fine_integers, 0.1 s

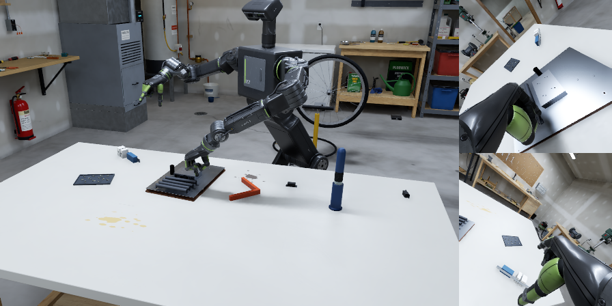R 520 -239 1018, 33 9 -94, 91 24 34, 72, tips 15 -12 123, 15 106 123, 6 43 75, -10 40 66, -21 39 59. L 524 201 819, -1 0 -100, -57 82 0, 0, tips 21 -44 80, 17 -48 125, 6 -43 74, -10 -41 66, -22 -39 59. Base. Camera 1229 1495 1476, -52 -78 -36, -83 55 0
52026,-23924,101783,17679,23027,4097,7188,1506,-1240,12286,1505,10571,12336,589,4326,7457,-981,3996,6579,-2136,3925,5945,52414,20137,81902,9374,-29881,33,0,2089,-4390,8037,1714,-4806,12456,638,-4344,7427,-990,-4068,6643,-2212,-3927,5923,0,0,0

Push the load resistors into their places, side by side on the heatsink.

52038,-23902,101775,17683,23033,4087,7232,1484,-1248,12323,1504,10621,12349,587,4325,7447,-985,4031,6577,-2124,3907,5888,52458,20044,80788,9379,-29880,41,0,2070,-4412,8006,1677,-4828,12441,638,-4264,7368,-990,-4069,6651,-2212,-3923,5925,-1,2,-1
